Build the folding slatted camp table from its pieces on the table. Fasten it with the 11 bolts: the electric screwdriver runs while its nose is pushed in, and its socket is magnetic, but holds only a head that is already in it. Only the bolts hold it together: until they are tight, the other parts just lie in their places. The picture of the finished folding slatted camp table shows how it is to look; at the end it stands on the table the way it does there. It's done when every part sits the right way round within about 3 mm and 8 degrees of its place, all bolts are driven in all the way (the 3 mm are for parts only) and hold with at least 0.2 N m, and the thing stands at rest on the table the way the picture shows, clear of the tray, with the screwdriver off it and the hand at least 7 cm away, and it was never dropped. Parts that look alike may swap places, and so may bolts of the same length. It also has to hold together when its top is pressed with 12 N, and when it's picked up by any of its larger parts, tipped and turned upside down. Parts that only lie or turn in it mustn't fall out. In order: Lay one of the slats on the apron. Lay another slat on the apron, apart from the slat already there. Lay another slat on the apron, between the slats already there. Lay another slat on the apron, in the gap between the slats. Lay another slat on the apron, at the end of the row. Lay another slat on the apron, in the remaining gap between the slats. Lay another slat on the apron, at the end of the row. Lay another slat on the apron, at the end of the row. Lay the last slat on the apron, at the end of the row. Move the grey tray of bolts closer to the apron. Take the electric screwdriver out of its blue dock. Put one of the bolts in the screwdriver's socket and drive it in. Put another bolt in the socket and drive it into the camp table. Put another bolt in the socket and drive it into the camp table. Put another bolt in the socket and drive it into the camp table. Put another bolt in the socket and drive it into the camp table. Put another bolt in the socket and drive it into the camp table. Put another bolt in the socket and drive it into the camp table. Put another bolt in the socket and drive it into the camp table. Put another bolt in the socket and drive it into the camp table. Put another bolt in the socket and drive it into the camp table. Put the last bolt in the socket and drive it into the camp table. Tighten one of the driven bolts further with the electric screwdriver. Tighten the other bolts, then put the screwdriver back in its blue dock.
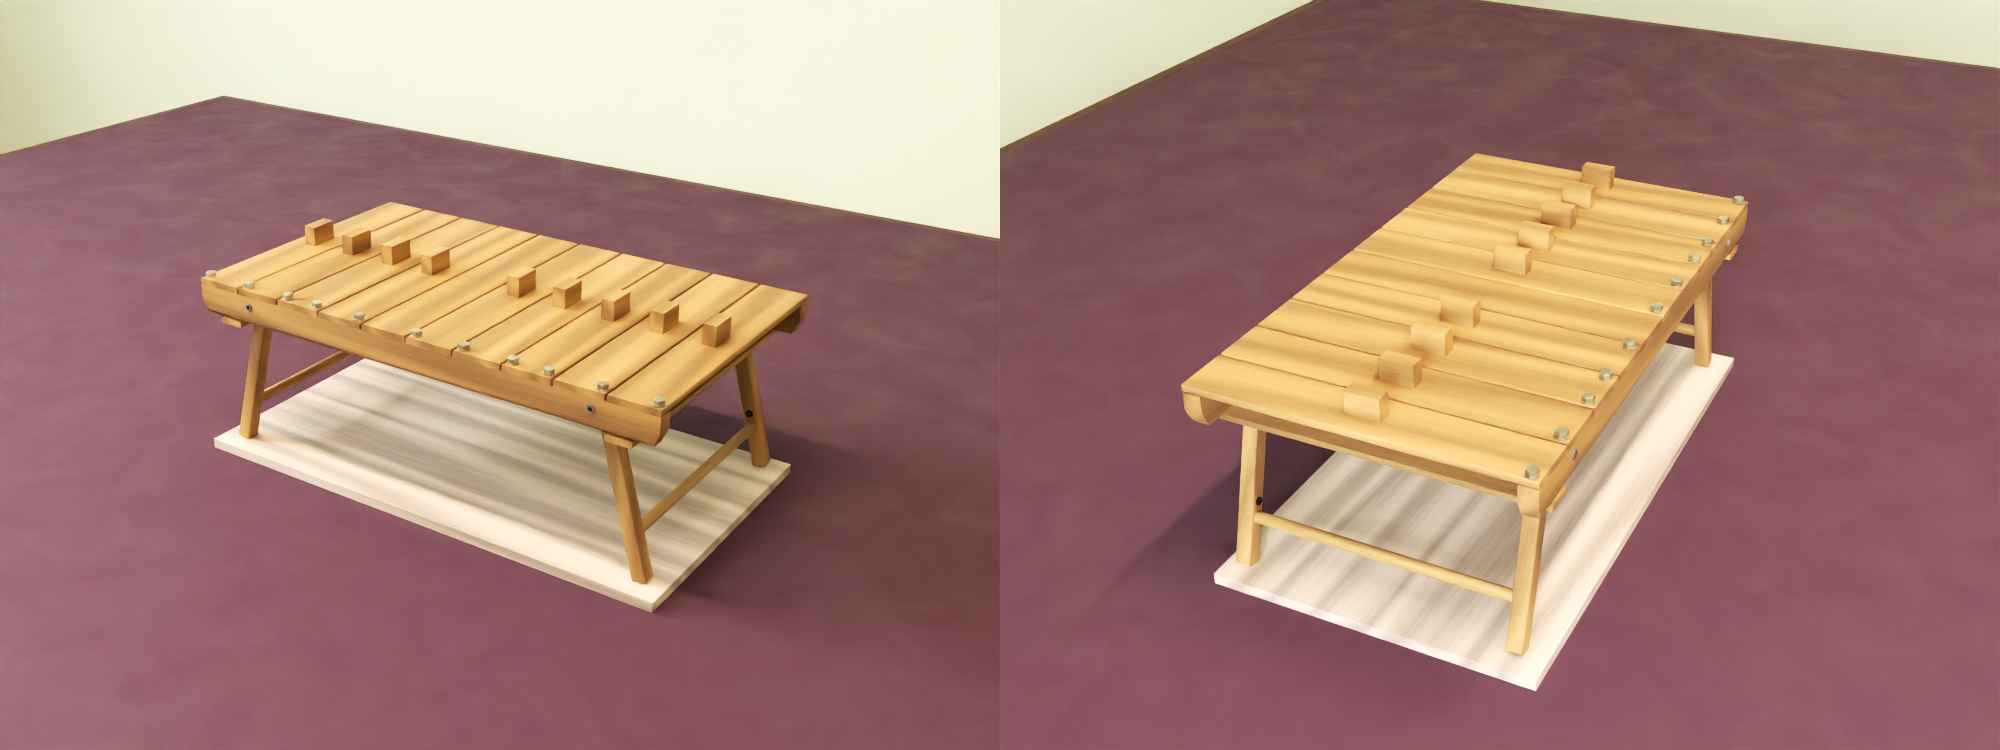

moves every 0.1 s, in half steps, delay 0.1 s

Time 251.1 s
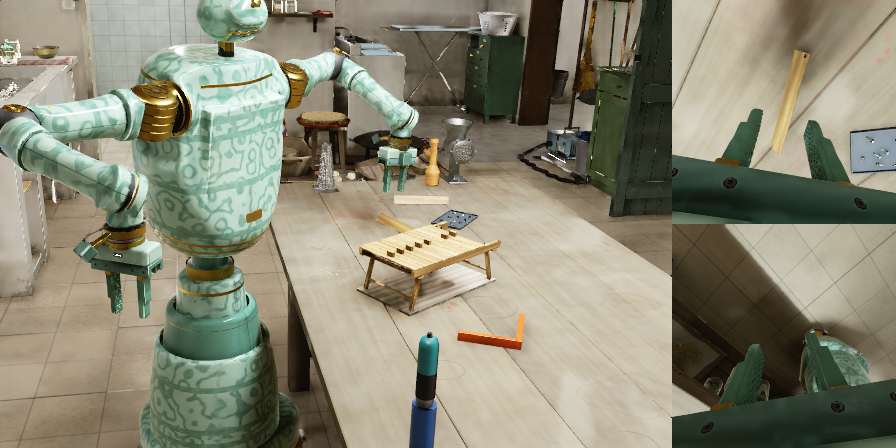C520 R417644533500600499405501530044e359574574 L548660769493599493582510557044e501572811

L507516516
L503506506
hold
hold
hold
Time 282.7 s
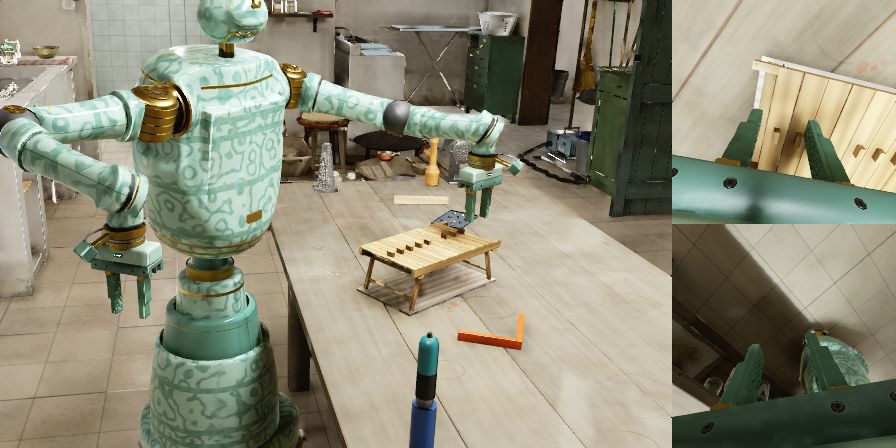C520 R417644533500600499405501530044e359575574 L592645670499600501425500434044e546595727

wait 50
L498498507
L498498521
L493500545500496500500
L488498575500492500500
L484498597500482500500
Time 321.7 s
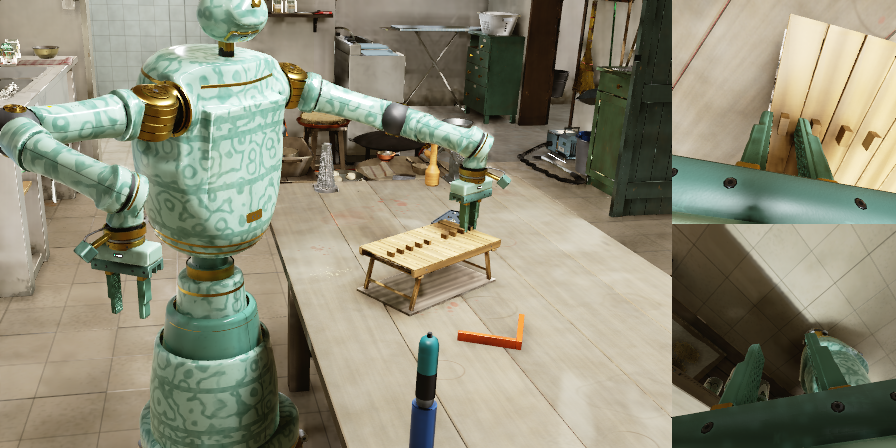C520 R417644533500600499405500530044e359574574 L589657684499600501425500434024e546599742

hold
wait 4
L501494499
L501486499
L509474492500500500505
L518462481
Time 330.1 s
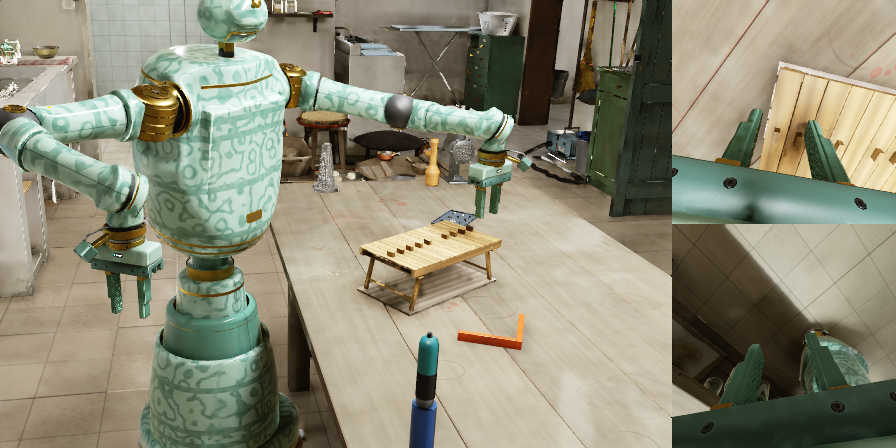C520 R417644533500600499405501530044e359574574 L598644675500600501425500434044e547591727

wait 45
L500500506
L501502518
L502502540500496500505
L502502567500492500500
L504502589500484500500
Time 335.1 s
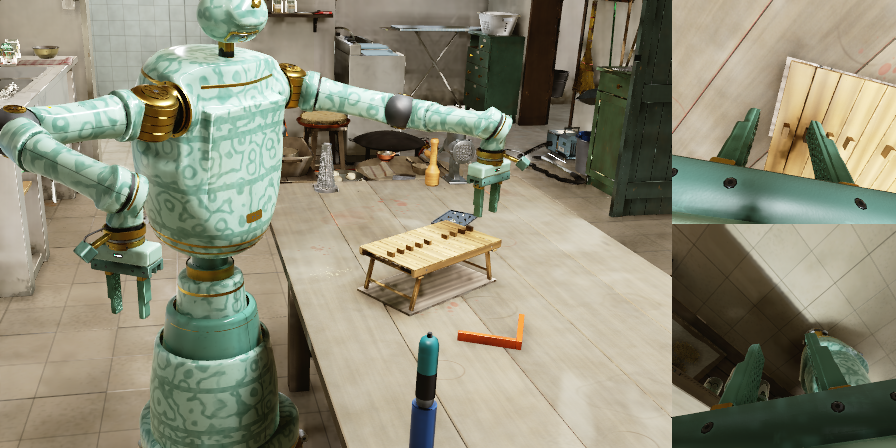C520 R417644533500600499405501530044e359574574 L598645681500600501426501433049e547591731

L507502604500476500500
L506502612500468500507
L503500612500460500500e487488594
L502500610500456503507
L505500608500454503500
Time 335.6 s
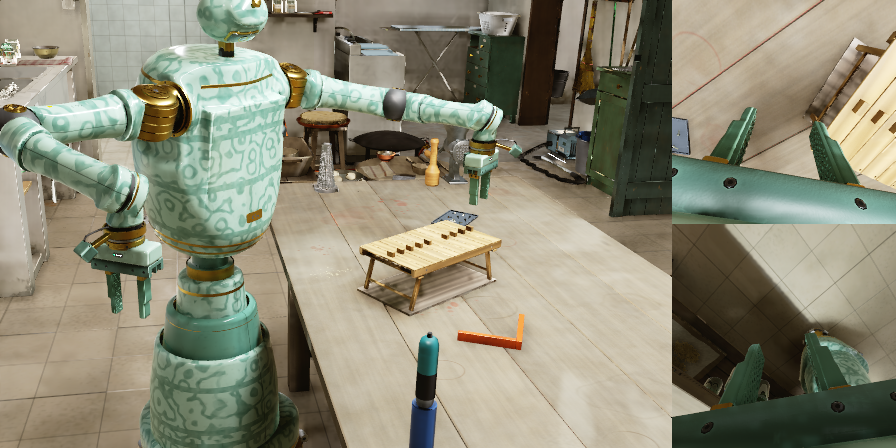C520 R417644533500600499405501530044e359574574 L599645709500600501448501415063e546591756

L509504606500452500507
L509506606500448500500
L505506605500448500508
L503508609501444501500
L504510606501444501508
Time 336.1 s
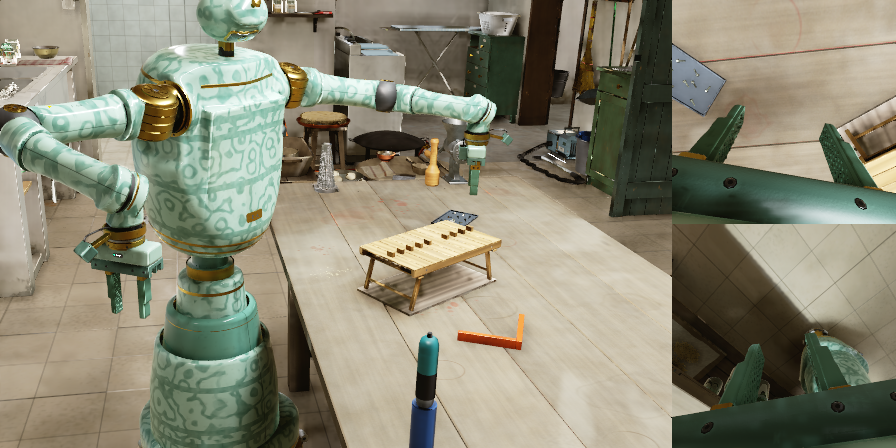C520 R417644533500600499405501530044e359574574 L600647738500600500493500400078e539589775

L506510606500442500500
L508510605500442500508
L508514608500440500500
L508518608500438500509
L508524605500436500500
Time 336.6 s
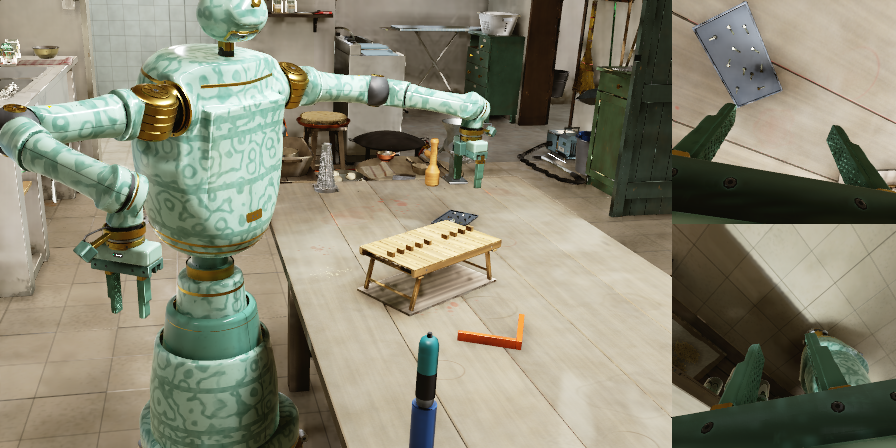C520 R417644533500600499405501530044e359574574 L601650767499600499547500412103e533587785

L508530599501438499506
L506540588501444499500
L503540568500458500500
L501536545501474501500
L501524524503488500500
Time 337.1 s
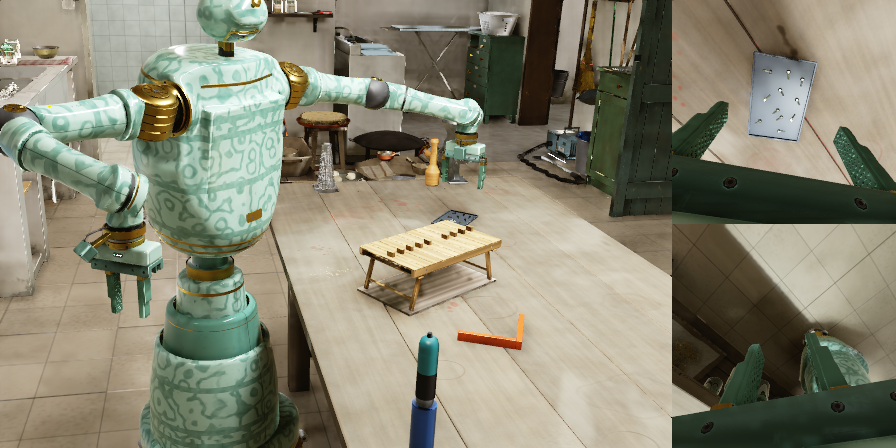C520 R417644533500600499405501530044e359574574 L602660791499600499584500446109e532590785

L500510508501496499500
hold
hold
hold
hold
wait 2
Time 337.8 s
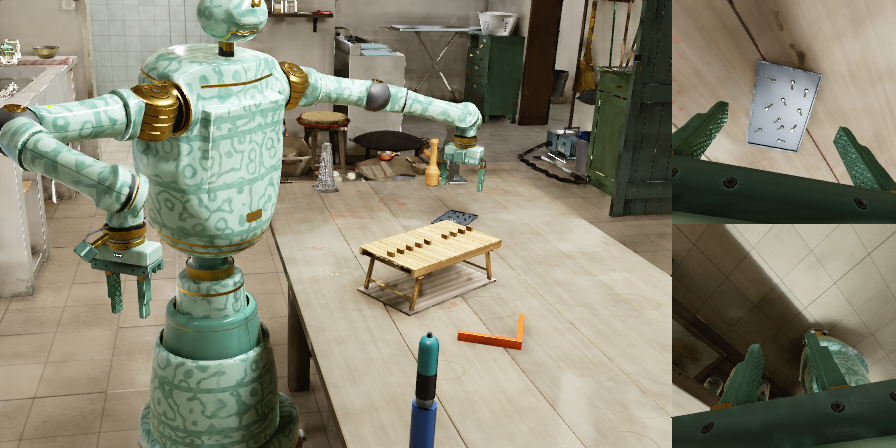C520 R417644533500600499405501530044e359574574 L602662792499600499585500447109e532590785

hold
L497506497
L493518493
L489536485500498500500
L485552481
L485566478e500516494
L488568478
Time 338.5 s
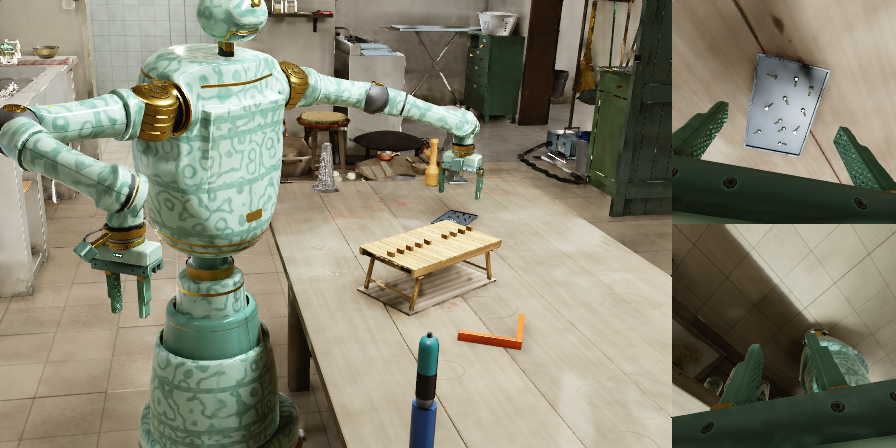C520 R417644533500600499405501530044e359574574 L600669789499600499585500448109e531593785

L494560481
L495550489
L496536493
L497522497
hold
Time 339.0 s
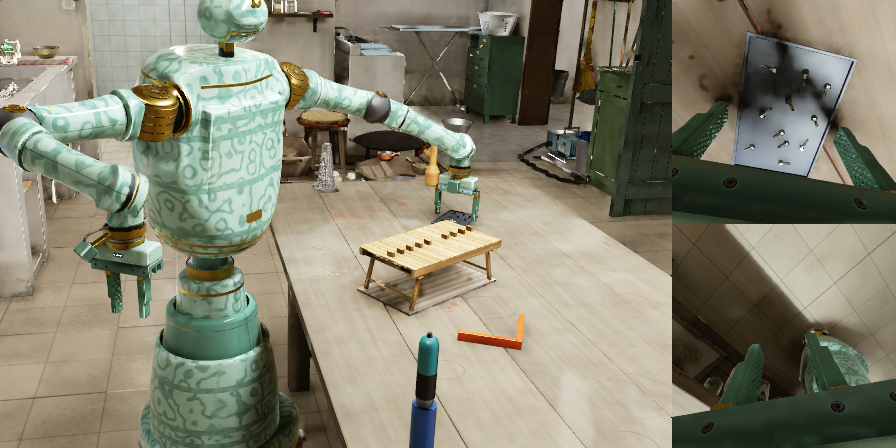C520 R417644533500600499405501530044e359574574 L598684785499600499585500448109e533599781

hold
L500500500
hold
hold
L499498501500498500471
hold
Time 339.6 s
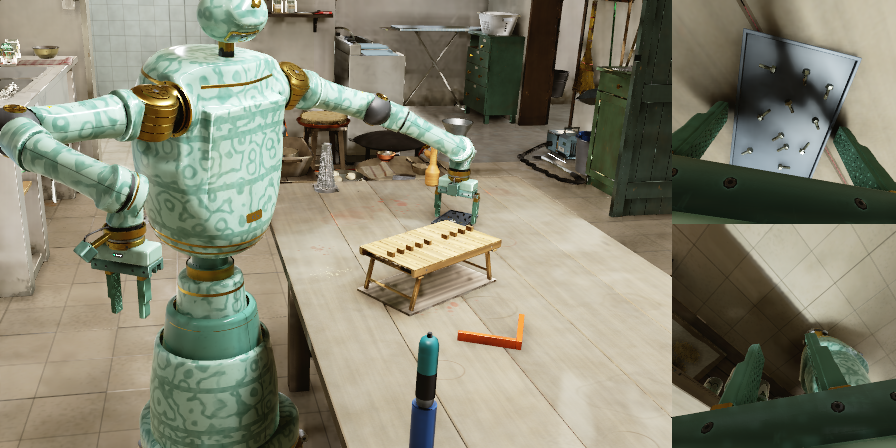C520 R417644533500600499405501530044e359574574 L598686785499600499585500448109e533600780

hold
hold
hold
hold
hold
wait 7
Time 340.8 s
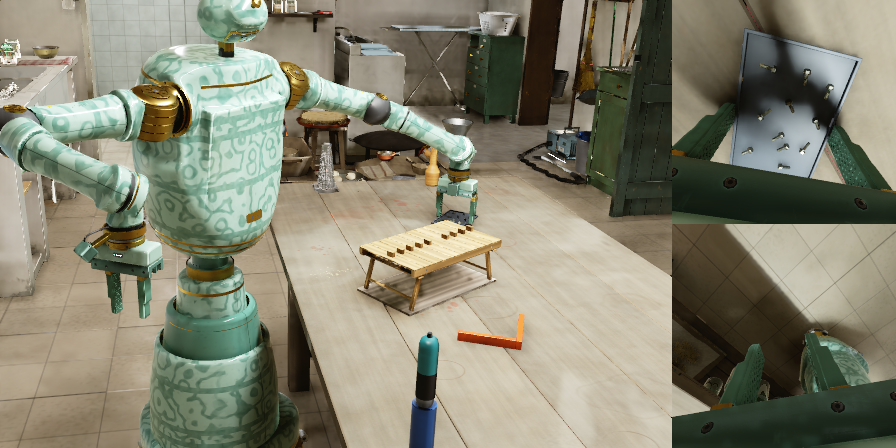C520 R417644533500600499405501530044e359574574 L598686785499600499586500448096e533600781

hold
hold
hold
hold
hold
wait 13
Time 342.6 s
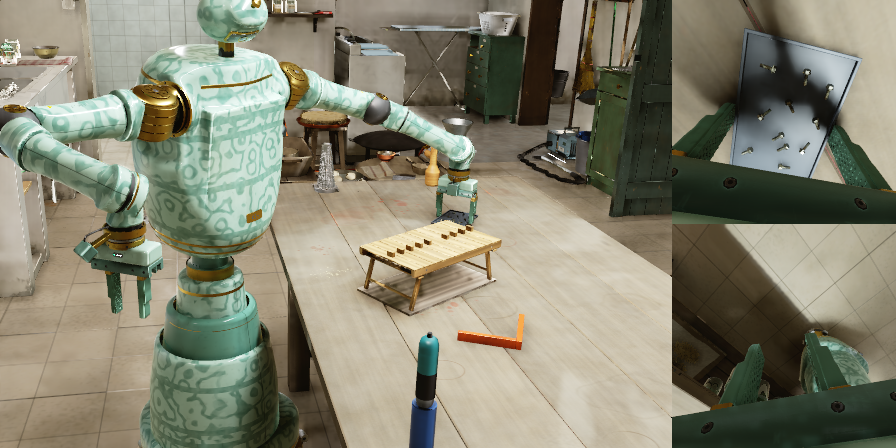C520 R417644533500600499405501530044e359574574 L598685785499600499586500448096e533599781

hold
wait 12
R500494500500498500500 L501496499
R497482500500496500500 L501492499
R494466500500486500505 L497480494500502500500
R493450498500470500500 L491466487500506500500
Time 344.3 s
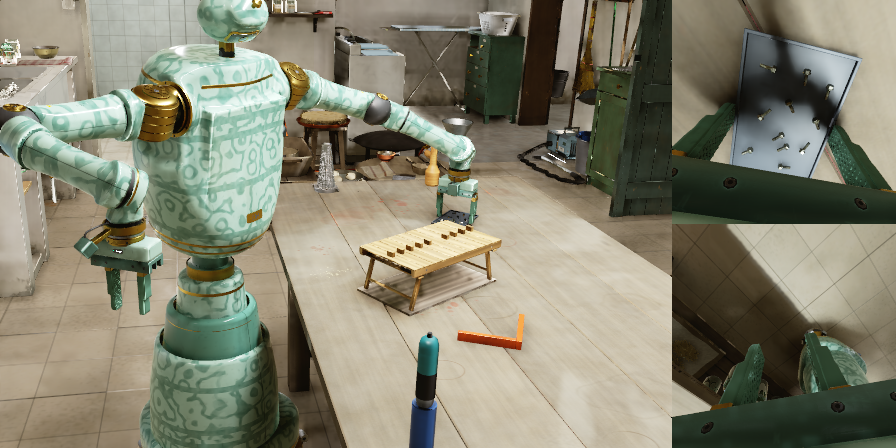C520 R417641533500600499404500527044e359574574 L598685784499600499586501448096e533599781

R489444497500454500500 L475456477499510499500
R486446500500440500500 L462450462499516499500
R487456501500432500500 L452456452500520500500
R489462500501428501500 L442466442500524500500
R487470498501428501503 L441478437499524501500
